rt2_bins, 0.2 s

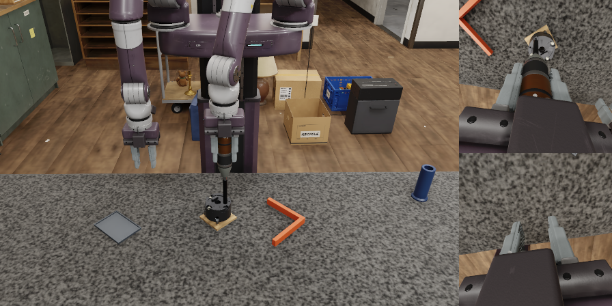R 328 -256 132, -1 0 -100, -1 -100 0, 36. L 451 -25 229, -1 0 -100, 1 -100 0, 37. Base. Camera 1277 -32 748, -85 2 -53, 2 100 0

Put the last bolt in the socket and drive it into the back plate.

0 128 128 128 128 128 128 157 128 128 125 128 128 128 181 128 128 128
